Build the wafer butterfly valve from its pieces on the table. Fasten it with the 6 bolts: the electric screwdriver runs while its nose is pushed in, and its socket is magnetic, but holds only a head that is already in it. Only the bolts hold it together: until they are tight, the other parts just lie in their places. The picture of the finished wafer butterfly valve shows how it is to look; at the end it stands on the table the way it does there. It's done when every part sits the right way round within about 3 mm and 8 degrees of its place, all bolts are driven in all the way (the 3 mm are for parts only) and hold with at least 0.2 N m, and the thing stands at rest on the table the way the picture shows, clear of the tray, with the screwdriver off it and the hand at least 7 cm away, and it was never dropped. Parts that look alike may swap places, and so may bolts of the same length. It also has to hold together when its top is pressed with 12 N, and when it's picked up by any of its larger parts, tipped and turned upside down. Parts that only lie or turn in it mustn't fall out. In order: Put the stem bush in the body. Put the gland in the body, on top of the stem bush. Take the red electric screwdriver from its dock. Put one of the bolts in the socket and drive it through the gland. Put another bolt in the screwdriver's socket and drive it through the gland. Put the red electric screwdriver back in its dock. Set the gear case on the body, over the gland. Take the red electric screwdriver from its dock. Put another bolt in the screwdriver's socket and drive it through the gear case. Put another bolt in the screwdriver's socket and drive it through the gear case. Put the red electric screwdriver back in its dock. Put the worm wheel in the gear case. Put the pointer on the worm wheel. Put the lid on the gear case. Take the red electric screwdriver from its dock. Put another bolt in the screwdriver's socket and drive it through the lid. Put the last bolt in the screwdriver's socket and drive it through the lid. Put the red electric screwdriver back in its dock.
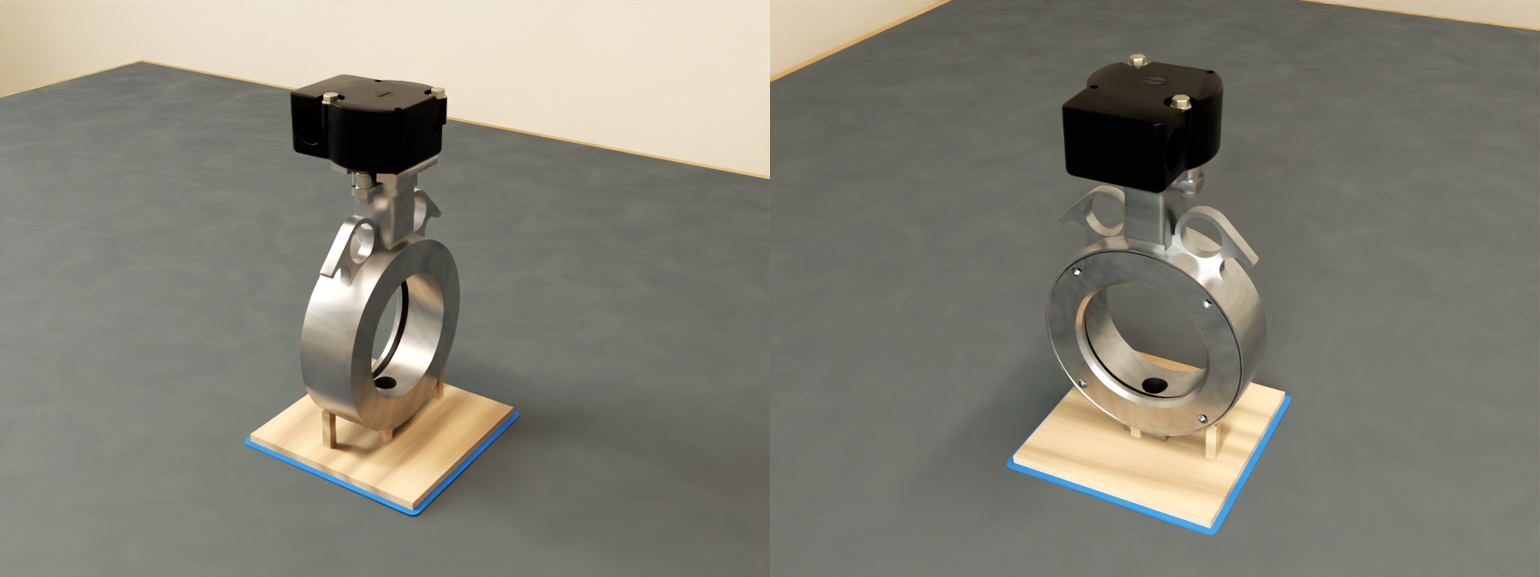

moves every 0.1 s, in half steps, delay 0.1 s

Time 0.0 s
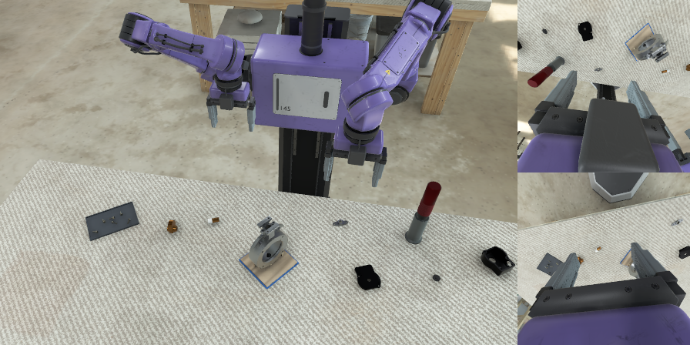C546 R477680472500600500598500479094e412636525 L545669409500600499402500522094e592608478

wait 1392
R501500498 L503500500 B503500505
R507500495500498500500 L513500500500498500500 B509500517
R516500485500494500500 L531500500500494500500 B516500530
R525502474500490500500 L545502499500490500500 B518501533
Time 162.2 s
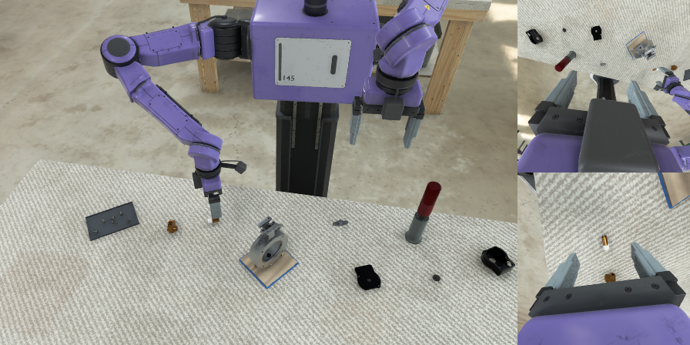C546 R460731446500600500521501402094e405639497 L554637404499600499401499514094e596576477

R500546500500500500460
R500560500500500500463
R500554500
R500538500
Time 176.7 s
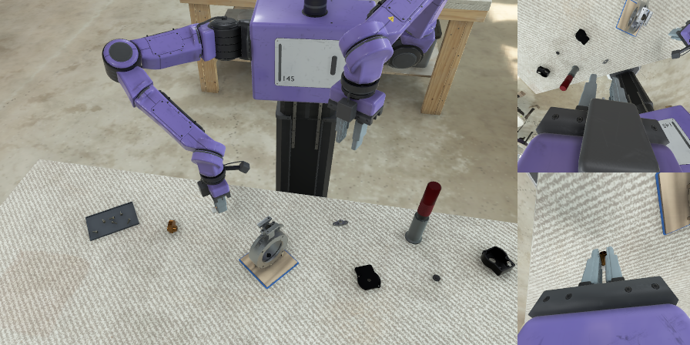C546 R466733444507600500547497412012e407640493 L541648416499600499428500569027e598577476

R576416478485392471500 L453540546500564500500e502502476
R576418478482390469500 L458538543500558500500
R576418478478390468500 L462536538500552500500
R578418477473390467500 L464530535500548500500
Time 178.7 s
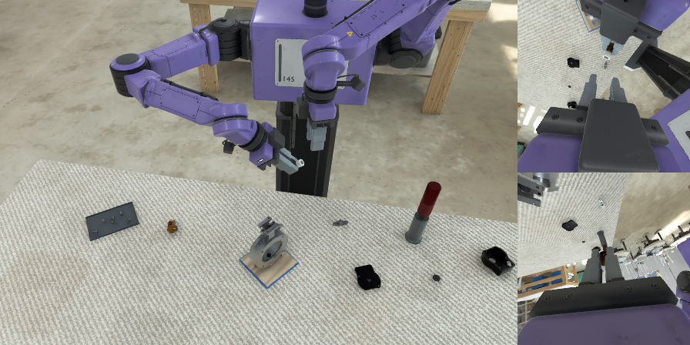C546 R516679430566575508504486599012e416642478 L527660430499600500487500599027e597581469

R522478495481478489500
R515486497488486492500
R508490499493492496500
hold
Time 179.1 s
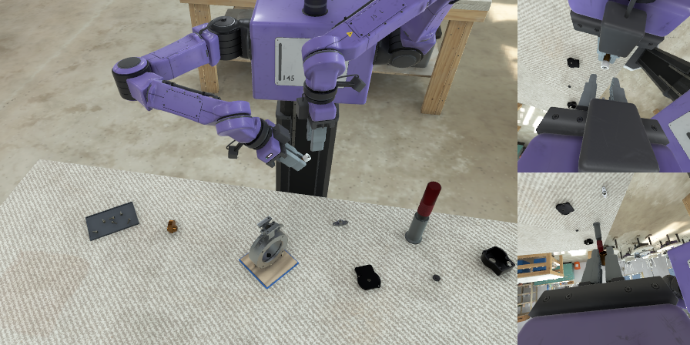C546 R520675429570571509489498599012e417643476 L527660430499600500487500599027e597580469

R500498500
hold
hold
hold
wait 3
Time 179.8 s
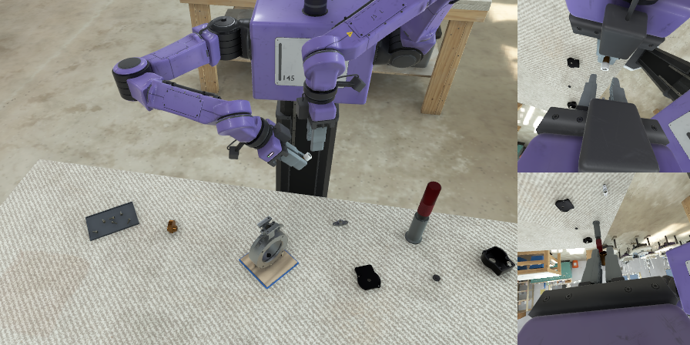C546 R520674429570571509488499599012e417643476 L527660430499600500487500599027e597580469

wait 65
L500504500
L500508500
L500516500
L500524500
L500528500
L500532500
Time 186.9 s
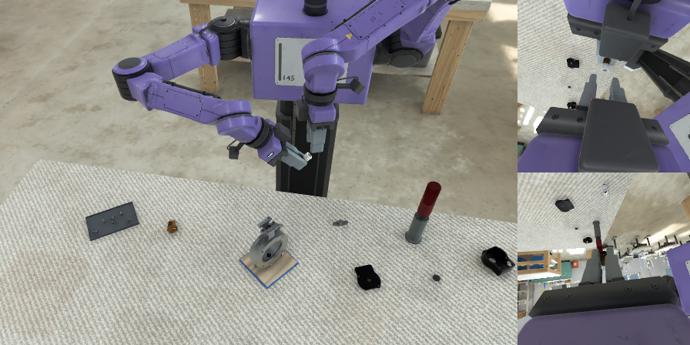C546 R520674429570571509488499599012e417643476 L527662429499600500487500599027e596580468

L502530501
L502528501
L502524501
L500520500
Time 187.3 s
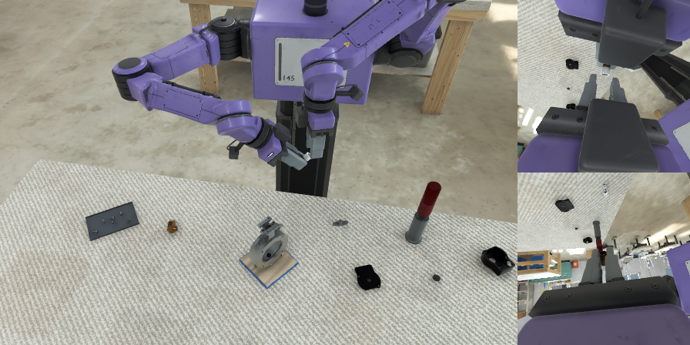C546 R520674429570571509488499599012e417643476 L527666429499600500487500599027e596581467

L500514500
L500510500
hold
hold
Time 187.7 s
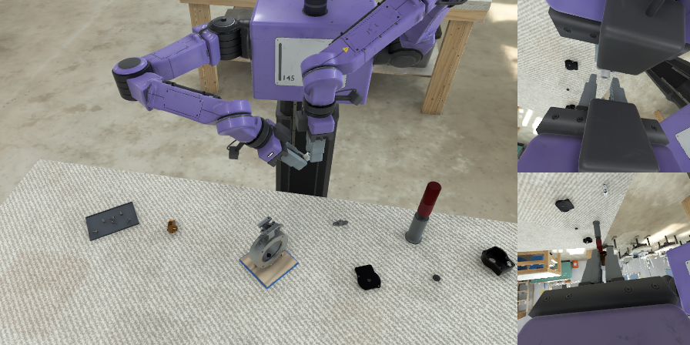C546 R520674429570571509488499599012e417643476 L527669429499600500487500599027e595581466

hold
L500500500500500500496
hold
L500500500500500500496
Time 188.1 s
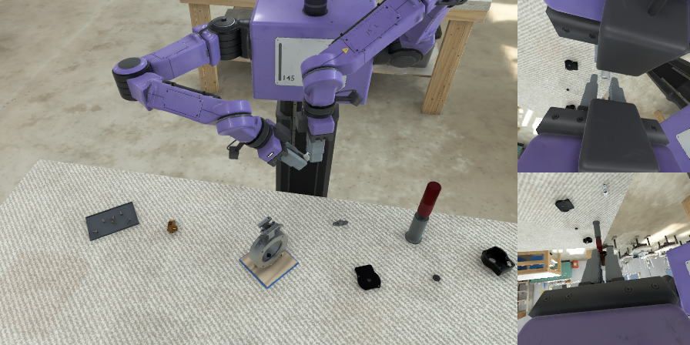C546 R520674429570571509488499599012e417643476 L527669430499600500487500599023e595582466

hold
L500500500500500500496
hold
L500500500500500500496
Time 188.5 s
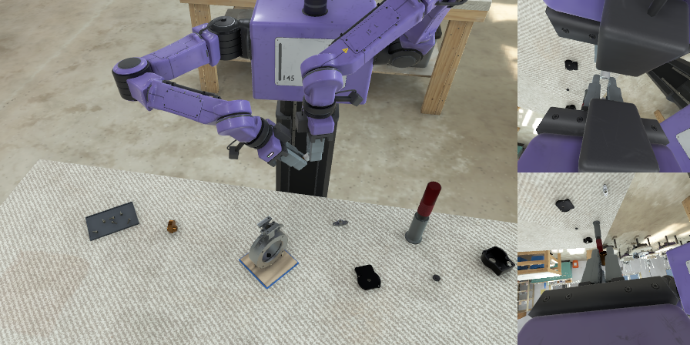C546 R520674429570571509488499599012e417643476 L527669430499600500487500599016e595582466

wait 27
R500500500500500500517
hold
hold
hold
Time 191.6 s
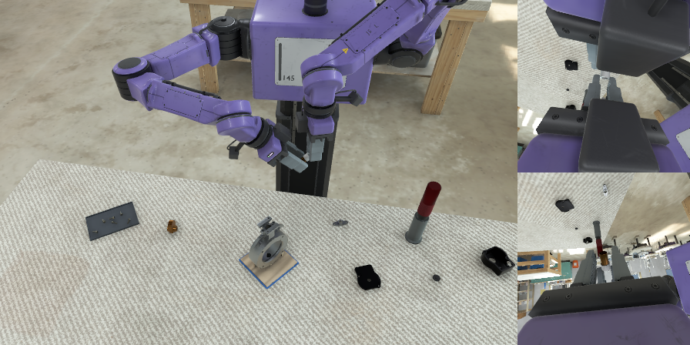C546 R520674429570571509488499599029e417643476 L527669429499600500487500599016e595582466

R500498500
R497494500
R493488499
R483480499e494500508
R470468498 L497500500502498501500
R456454496 L494504498503490503500
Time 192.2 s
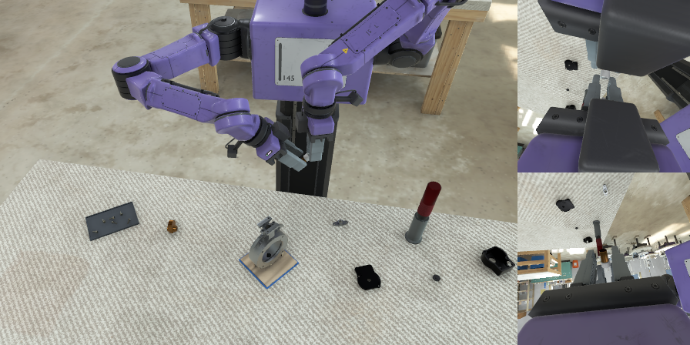C546 R519672428570571509488499599029e417643477 L527669429499600500487500599016e595582466

R441438495 L487510494507476504500
R428424491 L478522486515454507500
R421416491 L467532480523432510500
R420416489500498500500 L457542474532410512500
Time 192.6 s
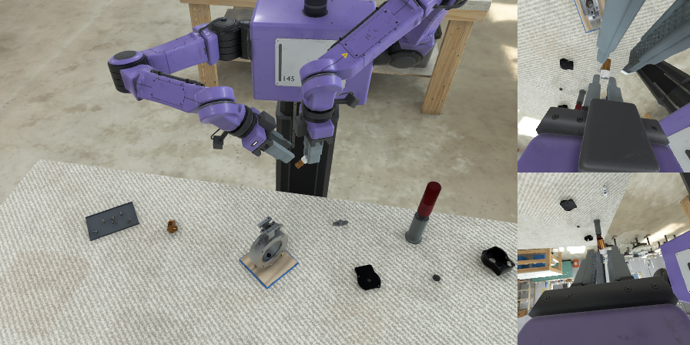C546 R510664428570571509489499599029e414640480 L525671429497600504474495597016e594583465

R428424489 L451548471538398511500
R443440490 L448552469543390508500
R460456495 L448552466547390503500e462554443
R477474496e497498503 L446550464551390499500
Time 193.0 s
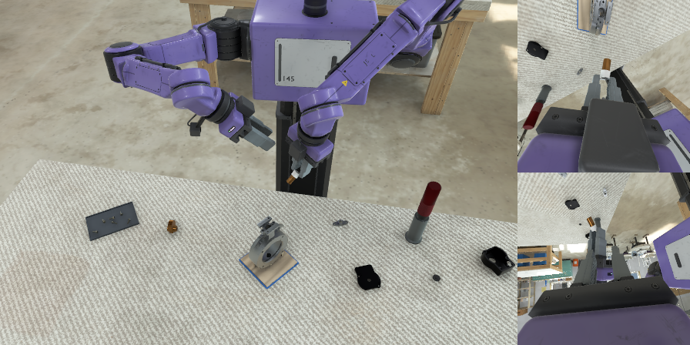C546 R500653426570571509488499599029e412636484 L518678424486597519432477569016e587588459

L446548464555392494500
L446548467557396491500
L448546469559400487500
L449542470557408486500
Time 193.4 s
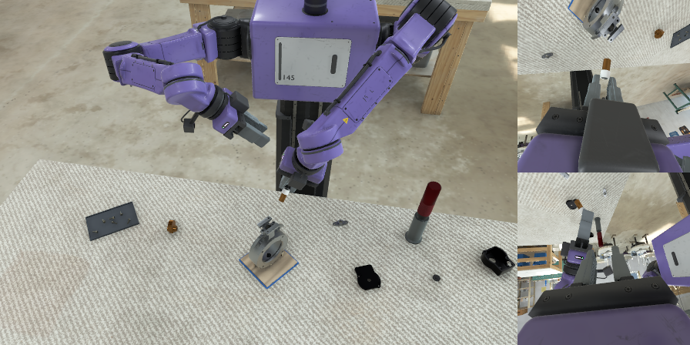C546 R498650426570571509488499599029e411635485 L510685419474590535407467515016e581597451

L454540471556418484500
L458536475551428483500
L464532477547440485500
L467526480543448484500
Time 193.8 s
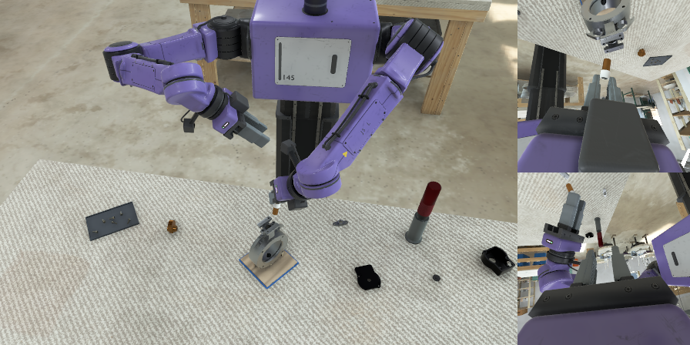C546 R498650426570571509488499599029e411636485 L503691415464581546408478467016e576609444

L472522484539456486500
L475520486533462486500
L479518487528468489500
L484514491521476491500
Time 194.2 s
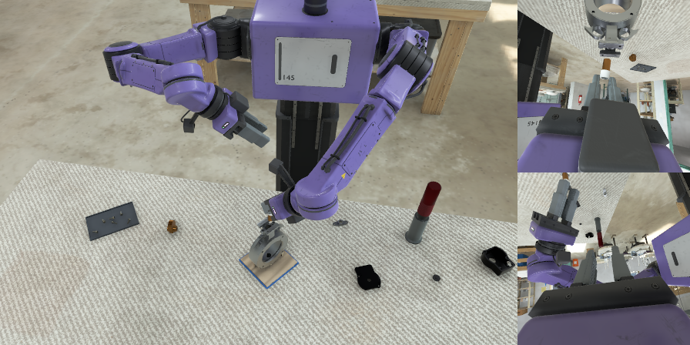C546 R498650426570571509488499599029e412636485 L499694412458574553418494444016e573619441

L490508494515482495500
hold
L498502499
hold
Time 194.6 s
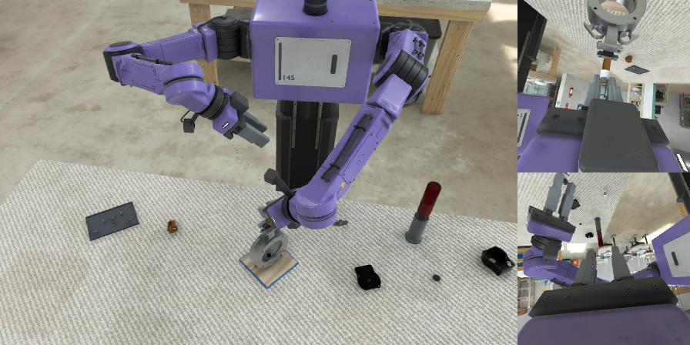C546 R498650426570571509488499599029e412636485 L497696411455571555423501436016e571624440

hold
hold
L500500500
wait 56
L500502500
L500504500
L500510500
L500514500
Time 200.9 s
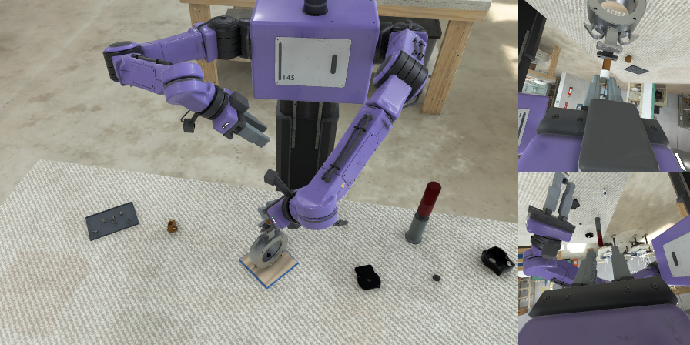C546 R498650426570571509488499599029e412636485 L497696411455571555423501436016e571624440

L502520501
L502524501
L502528501
L502528501
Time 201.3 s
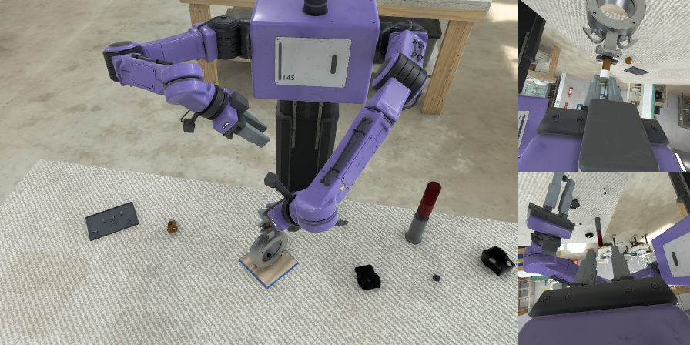C546 R498650426570571509488499599029e412636485 L497699411455571555423501436016e571626440

L500526500
L500524500
L500518500
L500512500
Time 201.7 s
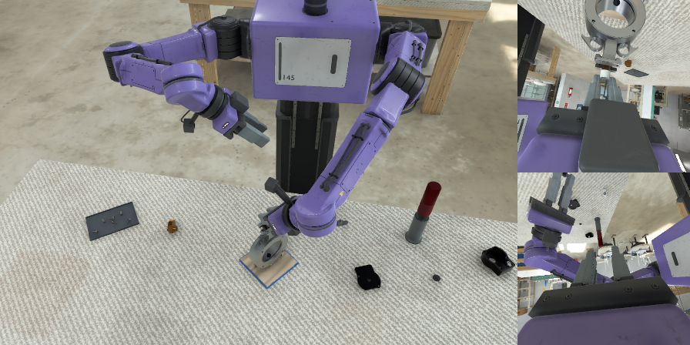C546 R498650426570571509488499599029e412636485 L497703411455571555423501436016e570628439

hold
hold
hold
hold
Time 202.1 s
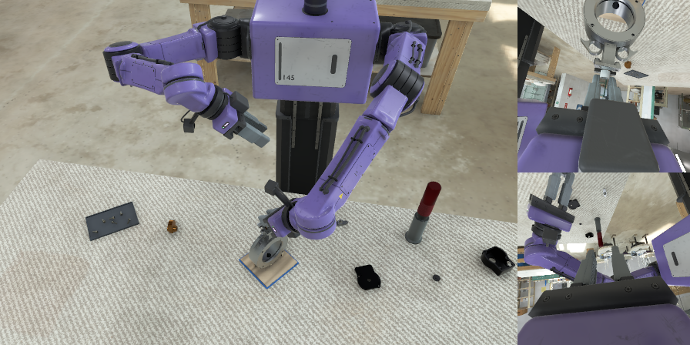C546 R498650426570571509488499599029e412636485 L497704411455571554423501436016e570629439

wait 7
L500502500
hold
L500506500
L500506500
L500508500
L500506500
